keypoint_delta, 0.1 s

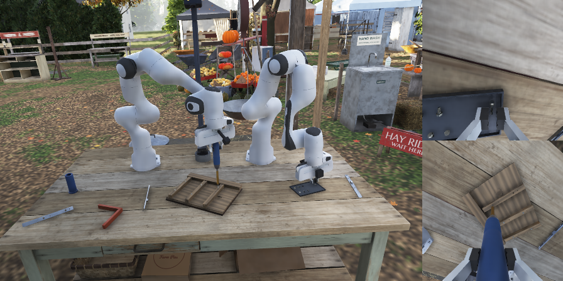R -5 540 1224, 1 100 0, -86 0 -51, 32. L 493 773 1280, 11 99 4, 94 -12 30, 9. Camera 798, -2 38 93, 100 5 0

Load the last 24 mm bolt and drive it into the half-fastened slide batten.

R500502500473500484527500516 L500504500504499501496501499
